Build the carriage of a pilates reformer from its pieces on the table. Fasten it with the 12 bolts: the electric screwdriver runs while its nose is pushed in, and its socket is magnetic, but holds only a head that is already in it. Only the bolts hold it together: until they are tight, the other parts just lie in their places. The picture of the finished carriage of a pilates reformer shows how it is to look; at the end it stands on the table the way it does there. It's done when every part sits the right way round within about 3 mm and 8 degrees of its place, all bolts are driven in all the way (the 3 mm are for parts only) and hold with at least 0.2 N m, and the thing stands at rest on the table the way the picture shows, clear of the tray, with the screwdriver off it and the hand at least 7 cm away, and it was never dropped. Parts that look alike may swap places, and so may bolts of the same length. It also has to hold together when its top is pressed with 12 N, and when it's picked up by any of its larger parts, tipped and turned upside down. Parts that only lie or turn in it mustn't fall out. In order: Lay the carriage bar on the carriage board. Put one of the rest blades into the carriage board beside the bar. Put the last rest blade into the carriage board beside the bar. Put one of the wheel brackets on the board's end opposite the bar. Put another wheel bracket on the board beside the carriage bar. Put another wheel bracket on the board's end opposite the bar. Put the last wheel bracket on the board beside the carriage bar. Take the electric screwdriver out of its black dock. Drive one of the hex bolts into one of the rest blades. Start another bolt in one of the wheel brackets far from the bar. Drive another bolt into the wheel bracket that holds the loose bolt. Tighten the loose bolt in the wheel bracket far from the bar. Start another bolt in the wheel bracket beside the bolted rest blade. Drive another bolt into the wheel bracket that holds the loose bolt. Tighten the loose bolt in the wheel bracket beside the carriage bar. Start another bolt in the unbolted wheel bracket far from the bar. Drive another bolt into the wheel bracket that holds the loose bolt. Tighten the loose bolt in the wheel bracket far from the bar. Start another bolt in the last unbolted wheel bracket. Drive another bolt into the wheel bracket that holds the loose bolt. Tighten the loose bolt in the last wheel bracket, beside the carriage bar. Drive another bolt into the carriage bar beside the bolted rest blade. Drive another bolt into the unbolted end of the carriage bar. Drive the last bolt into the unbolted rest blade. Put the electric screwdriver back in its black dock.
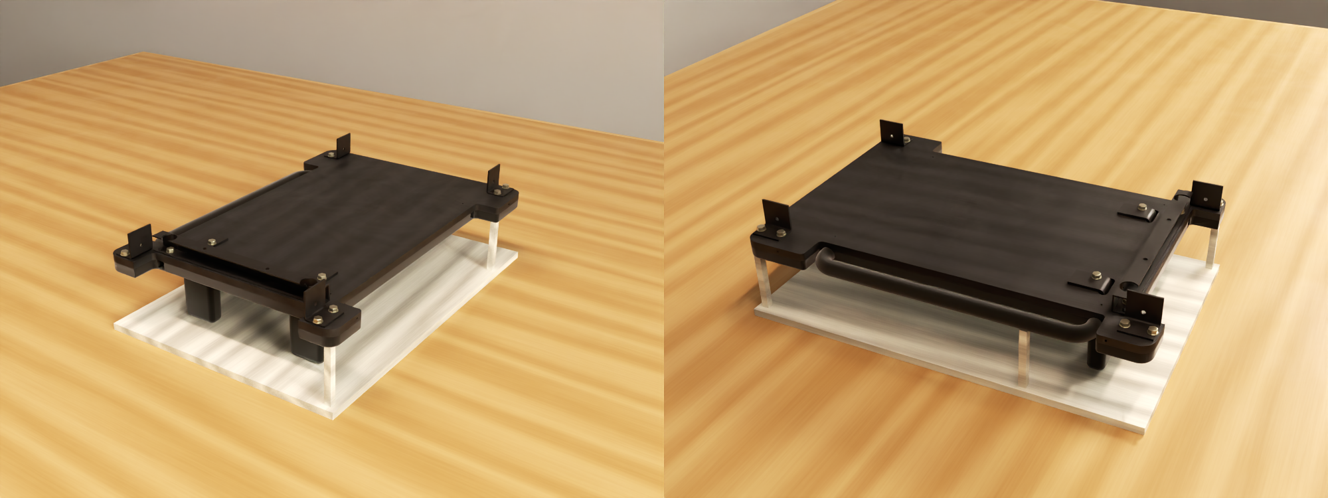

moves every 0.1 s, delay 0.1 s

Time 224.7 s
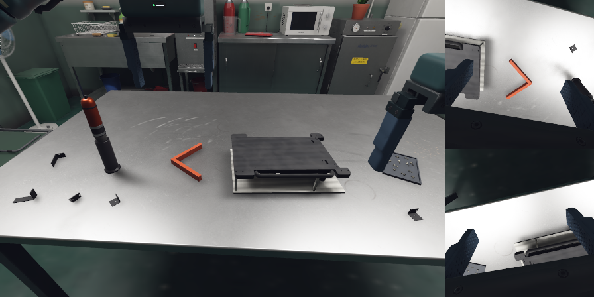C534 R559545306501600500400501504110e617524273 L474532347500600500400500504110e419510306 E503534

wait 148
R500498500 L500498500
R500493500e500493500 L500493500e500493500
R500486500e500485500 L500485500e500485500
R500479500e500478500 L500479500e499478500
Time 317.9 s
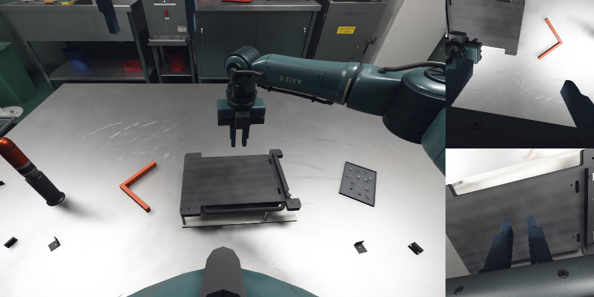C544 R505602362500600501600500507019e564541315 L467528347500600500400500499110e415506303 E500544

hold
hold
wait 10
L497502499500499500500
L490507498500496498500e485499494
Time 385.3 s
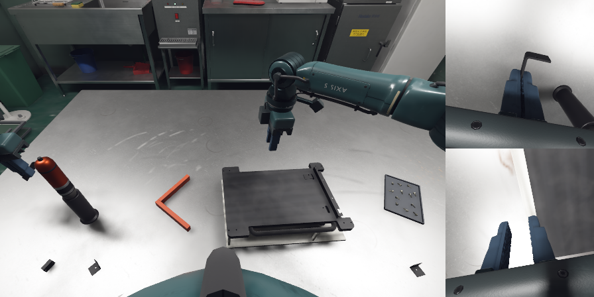C544 R529606364501600501507501400023e581545310 L367613347514599509599486501001e368538271 E500544

L541473521508521494500e505491510
L545477516508522495500
L548481511508521495500
L551486507508520495500
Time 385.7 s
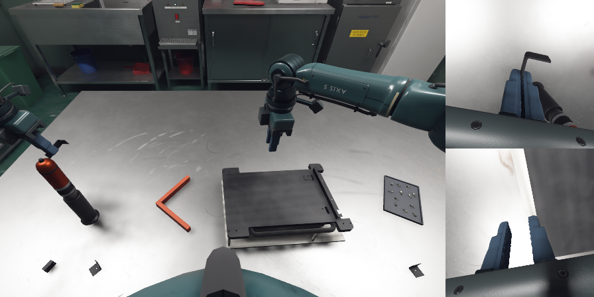C544 R529607364501600501507501400023e581545310 L385603355525596515592481467001e370537274 E500544

L553488505508519495500
R497497497501495502500 L553489503508519494500
R493495493502488505503 L552489502508519494500
R488492489504481509500 L552489502508518494500e507498511
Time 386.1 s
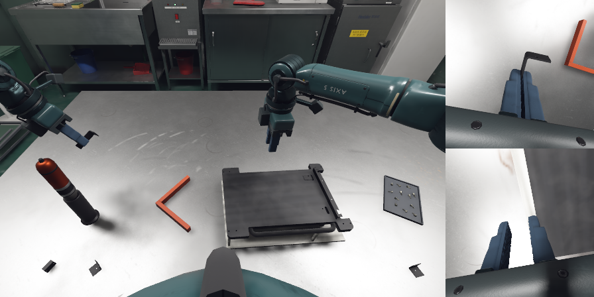C544 R528606363499600502513502401023e583545309 L408598357537591517577480440001e371537277 E500544

R483490485505475512504 L553489502507518495500
R481487483507472513500 L553490500507518495500
R479486481508471513500 L553494497508518494500
R479487480509471513500 L552500492508517493500
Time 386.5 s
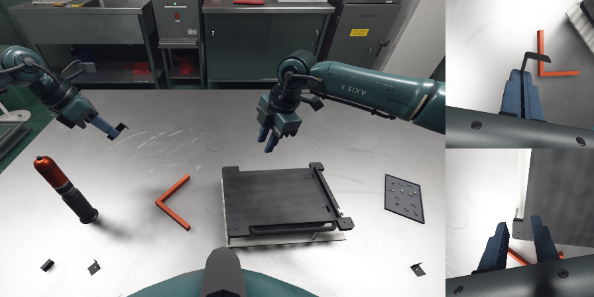C544 R521600357480598507547516413028e591546305 L431592358548586515556483419001e375535282 E500544

R479487480511471514505 L552504488508517493500
R479487480512471514500e516505488 L550509484508517494500
R479486480513472514500 L547512480509517494500
R479486480514473514500 L545515477509516494500
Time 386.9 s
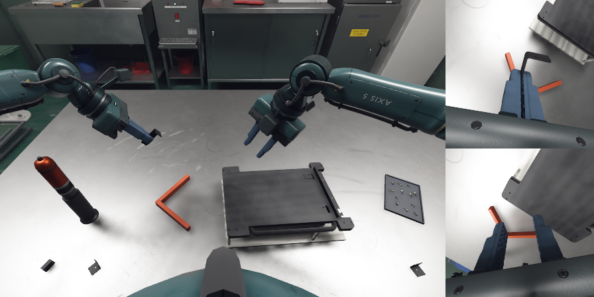C544 R511596348457590509573540445033e597550301 L453597353559580511532489406001e378540286 E500544

R479486478516474514505 L545518476508516494500
R478486480517476514500 L542516478508515494500
R476488480517477513500 L539516478507515495500
R475497485513483510500 L530513482506512496500
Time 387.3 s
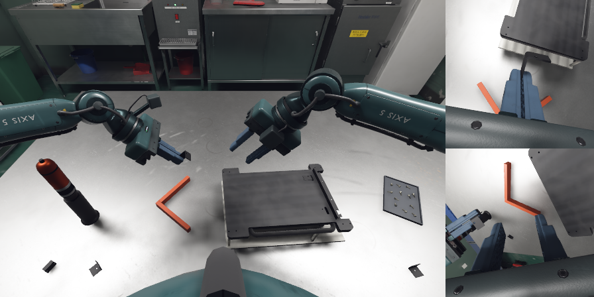C544 R502590339437577508576564487038e601555297 L472604343568573506508500400001e382547291 E500544

R475509493507491506500 L521509488504508497500
R478515498503496502500 L511504493502504498500
R484514500 L504501498
R491509500
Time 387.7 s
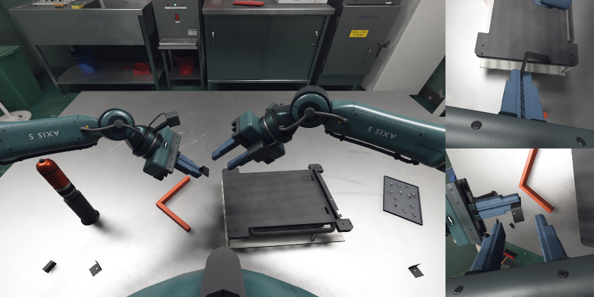C544 R492594336430571507571570504038e597560299 L480607338571570502498505400001e384550292 E500544

hold
hold
R500500500
hold
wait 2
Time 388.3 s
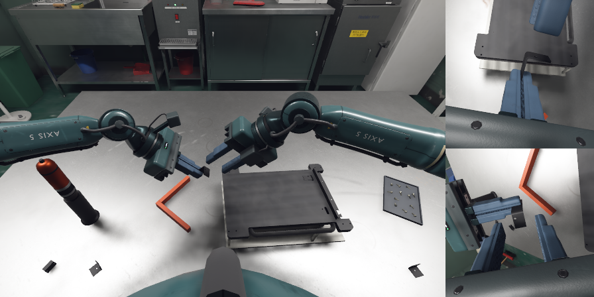C544 R490595336430571507571570503038e596560299 L480607339571570502498505400001e384550292 E500544

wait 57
R499501500500500500488
R495504500
R491507500499500501493
R490508500
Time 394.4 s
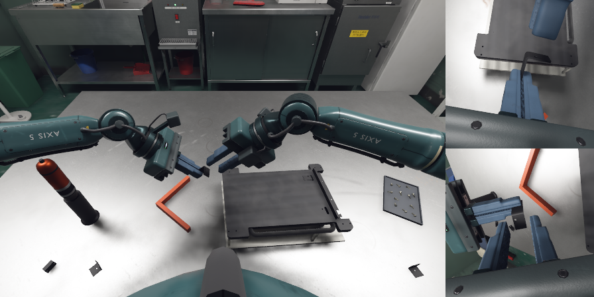C544 R488597336430571507571570503025e595561300 L480607339571570502498505400001e384550292 E500544

R491508500500499500500
R492507500
R494506501
R497504501
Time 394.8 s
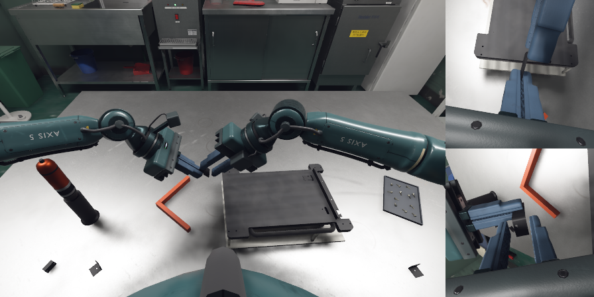C544 R485600336430571506571570504025e592563301 L480607339571570502498505400001e384550292 E500544

hold
hold
R500500500500500500475
hold
hold
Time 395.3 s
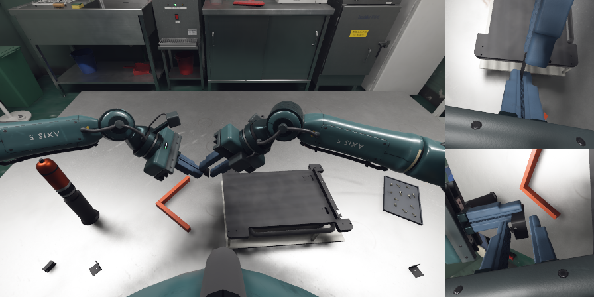C544 R484600337430571506571570504020e591563301 L480607339571570502498505400001e384550292 E500544

hold
hold
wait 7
L500500500500501500510
hold
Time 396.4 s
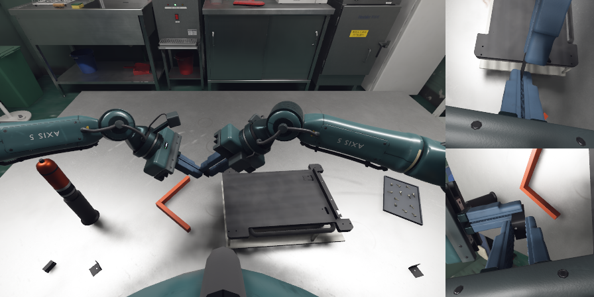C544 R484600337430571506571570504016e591563301 L480607339571570502497505400003e384550292 E500544

hold
hold
L499499500
L493493500
L487487500
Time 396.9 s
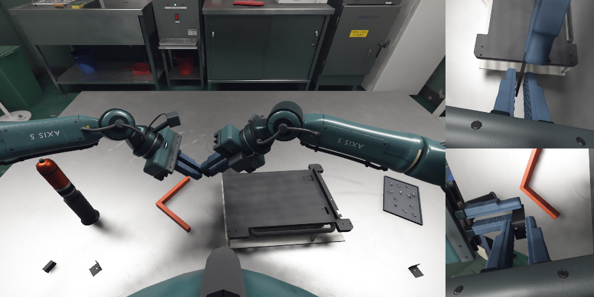C544 R484600337430571506571570504016e591563301 L480607338571570501497505400011e383549292 E500544

L485486500
L487487500
L493492500
L498497500
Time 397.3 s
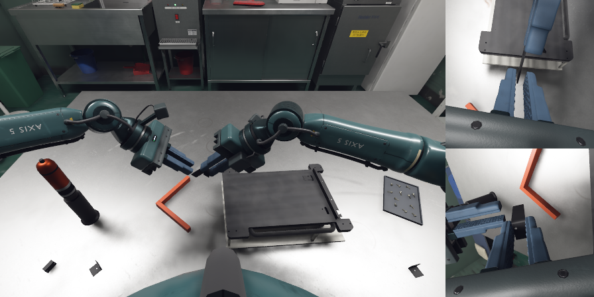C544 R484600337430571506571570504016e591563301 L474601339571570502497505400011e380547288 E500544

hold
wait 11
R502499499499502499500 L498498500
R511495499496506496500 L492493499
R523491498491511493500 L484487498499499503506
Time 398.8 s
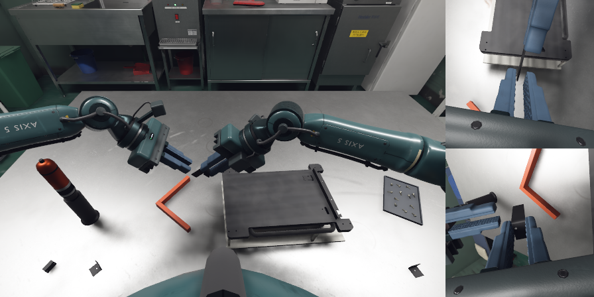C544 R485600336430571506571570502016e592563301 L474601338571570501497505400011e380547288 E500544

R536487495486517489500 L474481493497499508500e490481489
R545486493483521486500 L466478488495498513511
R550488492482524485500 L460478485494496517500
R552494492483525485500 L458479485494494519507
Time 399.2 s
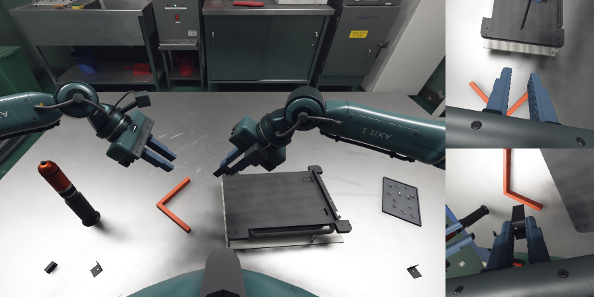C544 R502596334446584507578553467016e601554298 L461594335560580499500500400025e374540282 E500544

R554498492485524485500 L457476487496492520500
R555502491487524485500 L458476488497490521505
R555504491488526486500 L460478488498488520500
R554506492489527485500 L464481489500488518503
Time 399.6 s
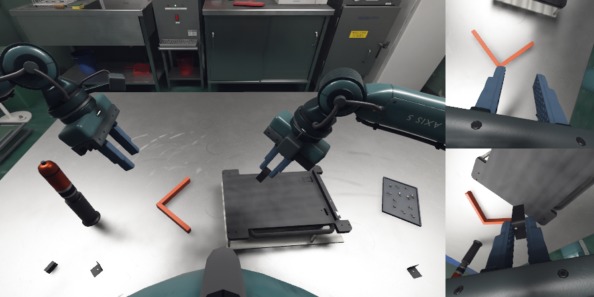C544 R523595331465594505570530435016e608549292 L444584329538592500511496401037e371534276 E500544

R553511493490529484500 L474485492500490514500
R552515493492531483500 L483490495500493509500
R549519493493531483500 L493496498500497505500e501494497
R542523494494528485500e506499493 L498499500
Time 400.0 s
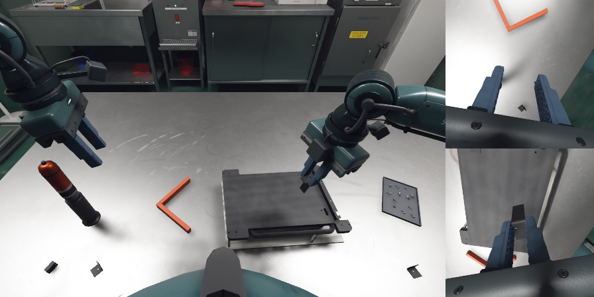C544 R549600327492600501533504406016e615547284 L432577325518598505527500404040e369529271 E500544

R530525497495520489500
R517524499497512493500
R507524499
R502520500
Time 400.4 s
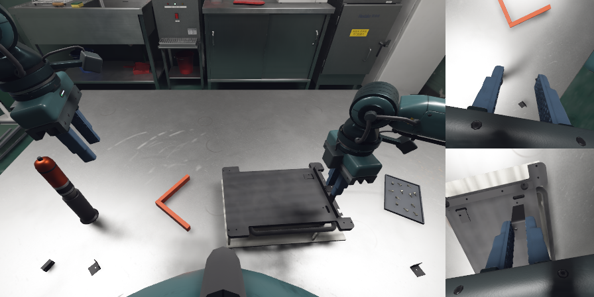C544 R560608326506600495507495400016e616545283 L432574325517598505527500404040e370527271 E500544

R499510500
hold
R500500500
hold
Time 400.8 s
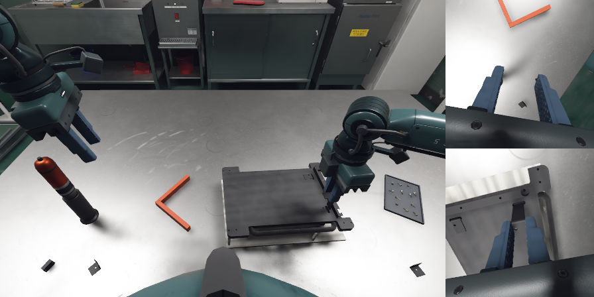C544 R560612326506600496507495400016e615546284 L432574325517598505527500404040e370527271 E500544

hold
hold
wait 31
R500502500
R500504499
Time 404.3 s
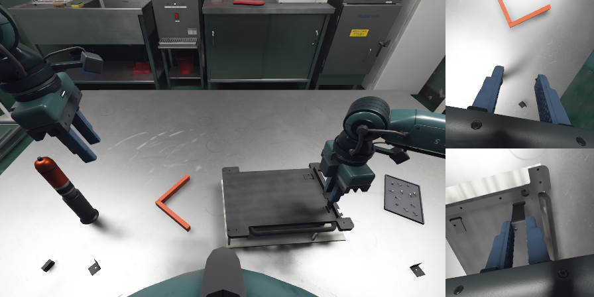C544 R560612326506600496507495400016e615547283 L432574325517598505527500404040e370527271 E500544

R500505499
R500506499
R500506500
R500506500
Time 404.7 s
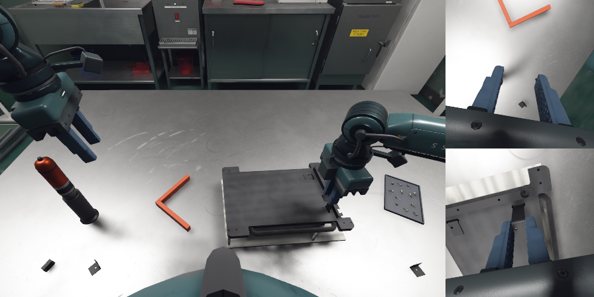C544 R560614326506600496507495400016e615547283 L432574325517598505527500404040e370527271 E500544

R500505500
R499505500
R499505501
R498506502
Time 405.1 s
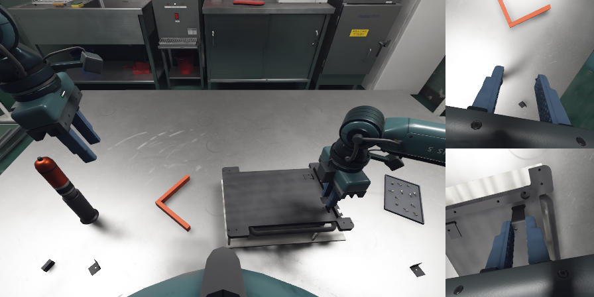C544 R560617326506600496507495400016e615548284 L432574325517598505527500404040e370527271 E500544

R498506502
R500499500
R500497501
R499498501
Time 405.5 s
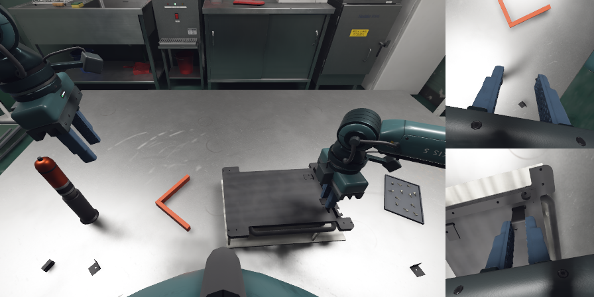C544 R560617326506600495508495400016e615549284 L432574325517598505527500404040e370527271 E500544

R499499501
hold
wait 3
R499500501501500500500
R498501499
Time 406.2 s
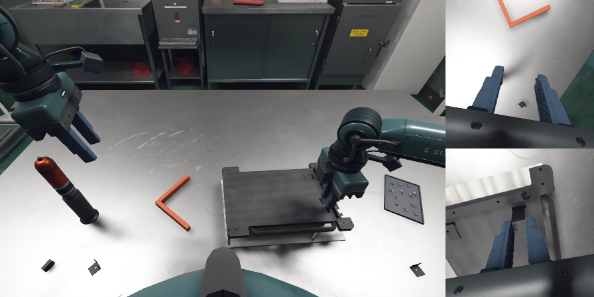C544 R560617326506600495507495400016e615549284 L432574325517598505527500404040e370527271 E500544

R498502498
hold
hold
R500502499
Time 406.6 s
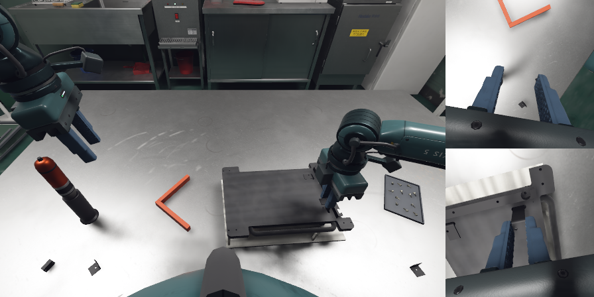C544 R560617326507600497507496400016e615549284 L432574325517598505527500404040e370527271 E500544

R501502499
R502501499
R503501500
R502501500
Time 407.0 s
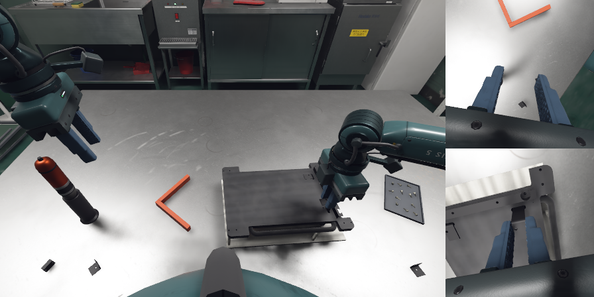C544 R560618326506600496508496400016e615549283 L432574325517598505527500404040e370527271 E500544

R501502500
R500502501
R500502502
R499502503
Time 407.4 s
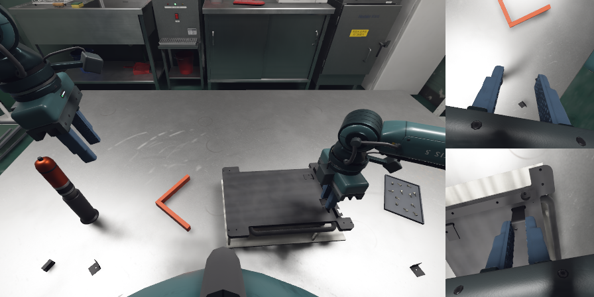C544 R560618326506600495507495400016e615549284 L432574326517598505527500404040e370527272 E500544

hold
R499501502
hold
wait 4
Re500528493
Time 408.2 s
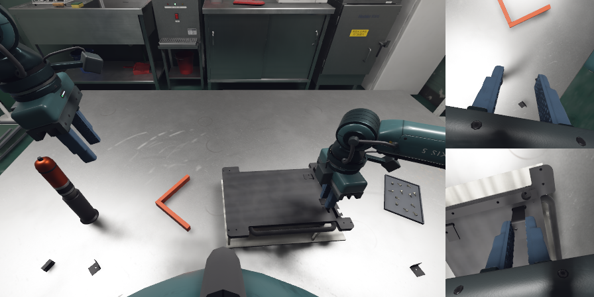C544 R560618326507600495507495400016e614549284 L432574325517598505527500404040e370527271 E500544

hold
R499501499
R499502498
R498501497
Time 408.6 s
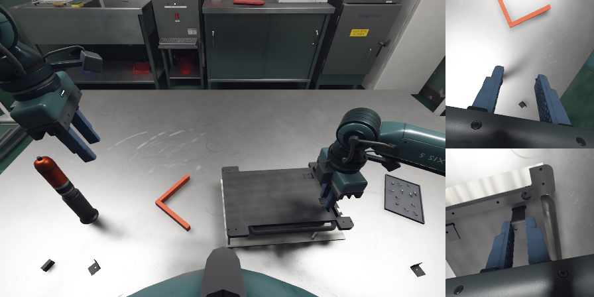C544 R560618326507600496507496400016e615556283 L432574325517598505527500404040e370526271 E500544

R498502497
R499502497
R501502498
R502502498
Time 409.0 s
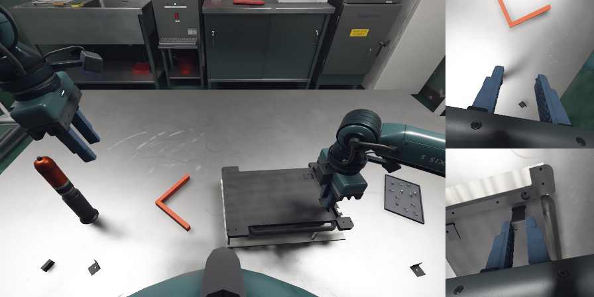C544 R560618326507600497507497400016e615556282 L432574325517598505527500404040e370526271 E500544

R503502498
R504502498
R503502499
R501502500
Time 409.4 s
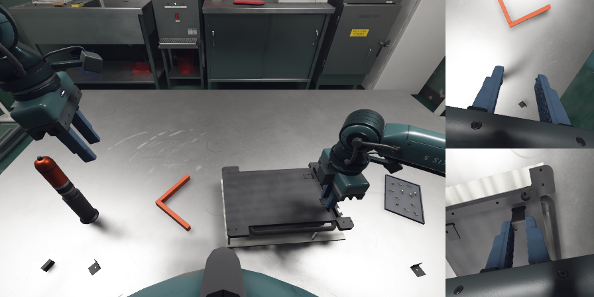C544 R560618326505600497508497400016e615556281 L432574325517598505527500404040e370526271 E500544

R500502501
hold
R499501502
hold
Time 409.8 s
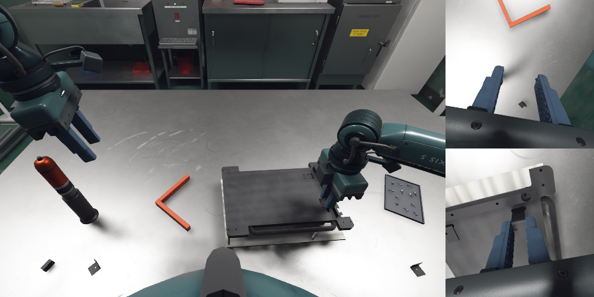C544 R560618326506600496507495400016e615556282 L432574325517598505527500404040e370526271 E500544

R499501501
hold
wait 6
R499501501501500501500
R500502500502500502500
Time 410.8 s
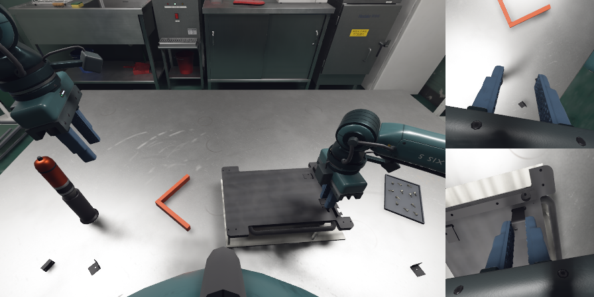C544 R560618326507600495507495400016e614556283 L432574325517598505527500404040e370526271 E500544

R501502499503500503500
R501503499504500504500
R501503499503500503500
R501505499502500502500
